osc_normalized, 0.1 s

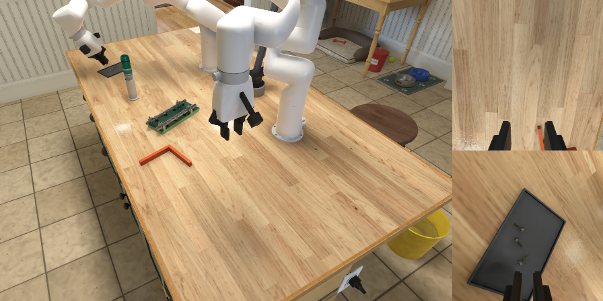R 564 -544 74, -47 6 -88, -70 57 42, 11. L 423 501 269, 0 0 -100, 100 7 0, 34. Camera 769 1074 771, -38 -65 -66, -87 50 0

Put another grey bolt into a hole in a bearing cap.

[0.003, 0.001, 0.006, -0.050, 0.026, -0.099, 0.75, 0.000, 0.000, 0.000, 0.000, 0.000, 0.000, 0.23]
